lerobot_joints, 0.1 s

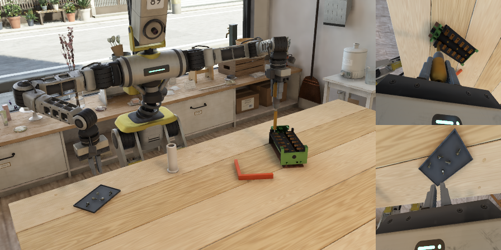R joints 93 85 -105 119 -91 81 31, 326 -360 98, -6 5 -100, 6 -100 -6, 11. L joints 102 75 -87 99 -84 105 109, 406 403 250, 0 0 -100, 99 -10 0, 30. Torso joints 369. Base. Camera 1512 -602 760, -81 43 -40, 48 87 -5
{"right_j1.pos": 93.0, "right_j2.pos": 85.0, "right_j3.pos": -104.8, "right_j4.pos": 119.4, "right_j5.pos": -91.0, "right_j6.pos": 80.8, "right_j7.pos": 30.6, "right_grip.pos": 10, "left_j1.pos": 102.4, "left_j2.pos": 74.5, "left_j3.pos": -86.7, "left_j4.pos": 98.8, "left_j5.pos": -84.1, "left_j6.pos": 104.7, "left_j7.pos": 109.3, "left_grip.pos": 27, "t1.pos": 369.1, "forward.pos": 0.0, "left.pos": 0.0, "turn_left.pos": 0.0}

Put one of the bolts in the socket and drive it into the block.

{"right_j1.pos": 88.3, "right_j2.pos": 85.1, "right_j3.pos": -107.4, "right_j4.pos": 119.4, "right_j5.pos": -98.3, "right_j6.pos": 74.8, "right_j7.pos": 36.5, "right_grip.pos": 10, "left_j1.pos": 102.4, "left_j2.pos": 74.5, "left_j3.pos": -86.6, "left_j4.pos": 98.8, "left_j5.pos": -84.1, "left_j6.pos": 104.8, "left_j7.pos": 109.3, "left_grip.pos": 18, "t1.pos": 369.2, "forward.pos": 0.1, "left.pos": 0.0, "turn_left.pos": 0.0}
